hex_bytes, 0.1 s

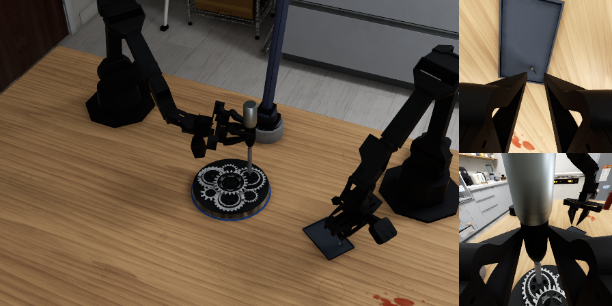R 38 1038 1196, 97 20 -10, -11 0 -99, 29. L 267 1190 982, -5 100 7, 80 0 60, 22. Camera 1231, -1 68 73, 100 1 0

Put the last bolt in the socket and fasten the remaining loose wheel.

8008008008008008009FB7FD80281A8008057F5AC0
